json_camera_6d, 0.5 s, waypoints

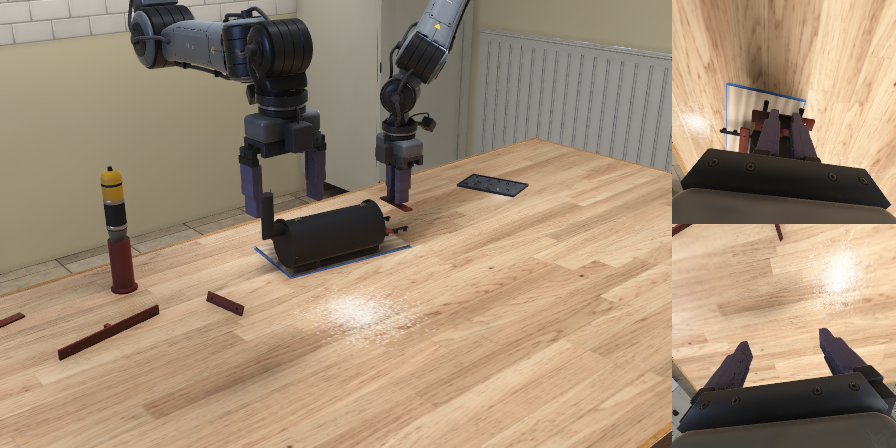R -71 -35 1094, 1 93 38, 77 -25 59, 94. L 125 -58 1587, 1 92 39, 54 32 -78, 17. Base. Camera 647, -1 -93 -38
{"right": {"position": [-0.071, -0.035, 1.094], "rotation": [-0.636, -0.287, 0.716, 0.771, -0.247, 0.587], "gripper": 0.094}, "left": {"position": [0.125, -0.058, 1.587], "rotation": [0.841, -0.213, 0.498, 0.542, 0.322, -0.777], "gripper": 0.017}, "base": [0.000, 0.000, 0.000]}

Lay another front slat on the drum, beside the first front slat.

{"right": {"position": [-0.071, -0.035, 1.094], "rotation": [-0.636, -0.288, 0.716, 0.771, -0.247, 0.587], "gripper": 0.094}, "left": {"position": [0.112, -0.034, 1.588], "rotation": [0.861, -0.198, 0.468, 0.508, 0.323, -0.799], "gripper": 0.000}, "base": [0.000, 0.000, 0.000]}
